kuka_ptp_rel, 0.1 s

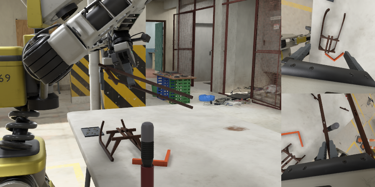R joints 129 -1 -106 102 -55 100 116, 308 -30 324, 5 -52 -85, -44 -78 45, 11. L joints 86 69 -70 128 -81 104 150, 331 260 272, 0 0 -100, 100 0 0, 110. Torso joints 418. Base. Camera 24 -956 447, 32 93 -16, 95 -32 0

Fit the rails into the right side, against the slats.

R: PTP_REL {A1 -0.71, A2 -1.67, A3 0.29, A4 -0.74, A5 0.71, A6 -0.34, A7 0.87}
R: GRIP(0.0)
L: PTP_REL {A1 0.01, A2 0.05, A3 0.02, A4 0.09, A5 0.02, A6 -0.01, A7 0.04}
